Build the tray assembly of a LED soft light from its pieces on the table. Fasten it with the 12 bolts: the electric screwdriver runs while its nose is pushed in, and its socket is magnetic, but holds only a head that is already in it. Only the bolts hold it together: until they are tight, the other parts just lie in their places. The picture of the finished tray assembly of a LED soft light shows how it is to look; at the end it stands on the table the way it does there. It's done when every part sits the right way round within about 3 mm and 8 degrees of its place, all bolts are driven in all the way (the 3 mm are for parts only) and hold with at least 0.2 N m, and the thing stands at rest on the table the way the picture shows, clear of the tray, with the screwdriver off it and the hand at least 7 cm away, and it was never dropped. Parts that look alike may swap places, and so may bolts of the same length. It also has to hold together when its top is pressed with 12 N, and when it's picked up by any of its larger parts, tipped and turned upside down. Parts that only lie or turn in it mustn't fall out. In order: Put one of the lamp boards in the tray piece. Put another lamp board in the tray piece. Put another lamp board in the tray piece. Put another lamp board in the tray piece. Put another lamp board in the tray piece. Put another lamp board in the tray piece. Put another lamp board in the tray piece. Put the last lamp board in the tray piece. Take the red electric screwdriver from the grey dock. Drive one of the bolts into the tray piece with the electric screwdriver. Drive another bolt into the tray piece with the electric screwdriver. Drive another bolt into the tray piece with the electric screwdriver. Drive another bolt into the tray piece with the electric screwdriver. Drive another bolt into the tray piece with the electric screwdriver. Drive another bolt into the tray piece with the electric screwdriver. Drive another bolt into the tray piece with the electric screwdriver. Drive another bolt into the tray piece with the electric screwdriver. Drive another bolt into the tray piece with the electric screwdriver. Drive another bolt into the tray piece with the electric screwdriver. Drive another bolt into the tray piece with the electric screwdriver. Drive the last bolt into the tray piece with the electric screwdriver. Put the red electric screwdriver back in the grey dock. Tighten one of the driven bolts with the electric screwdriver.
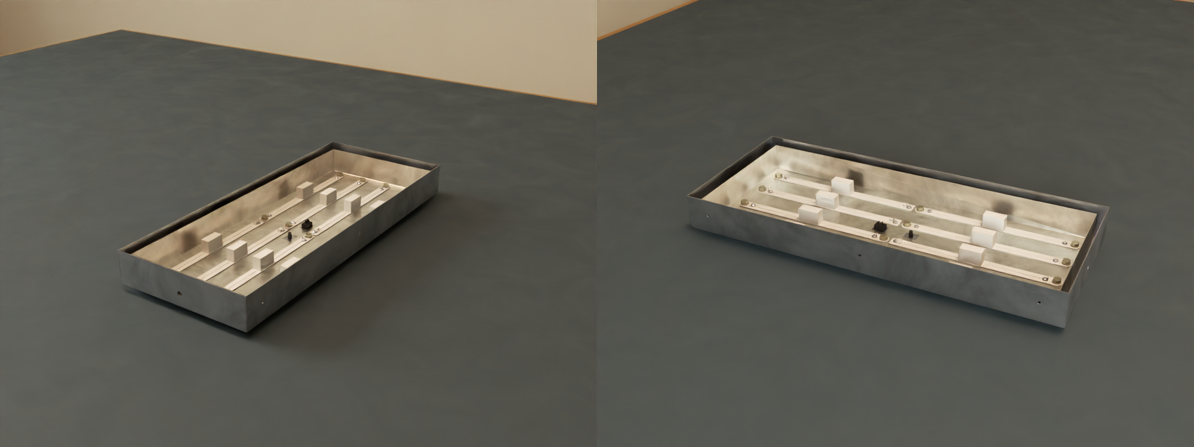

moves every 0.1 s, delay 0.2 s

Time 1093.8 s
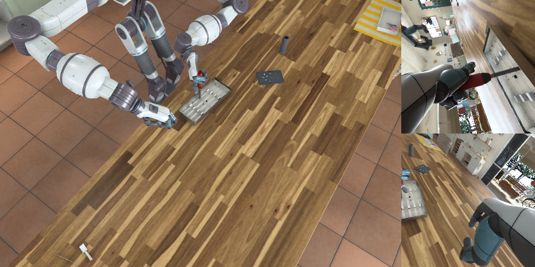C559 R456797441500600500600500492017t525532633i526585635m509555593e334720493 L513827527588539472530501596000t584382598i531460584m507460572e547808653

hold
hold
hold
hold
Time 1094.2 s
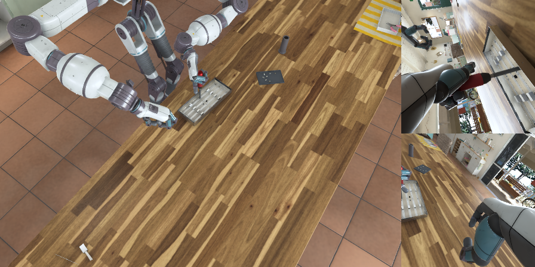C559 R456797441500600500600500492017t525532633i526585635m509555593e334720493 L513827527588539472530502595000t584382598i531460584m507460573e547808653

hold
hold
hold
L501502496503500500500
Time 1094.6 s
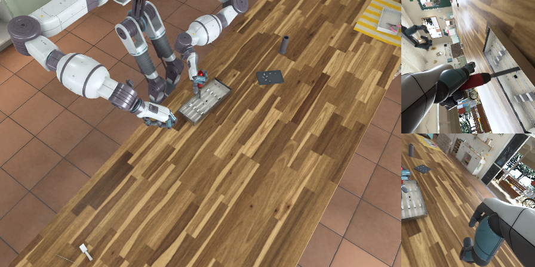C559 R456797441500600500600500492017t525532633i526585635m509555593e334720493 L513827527587539472530502595000t584382598i531460584m507460573e548808653

L503499491507500501500
L506501484511500504500
L510505477515500506500e504486472
L511509474518501508500
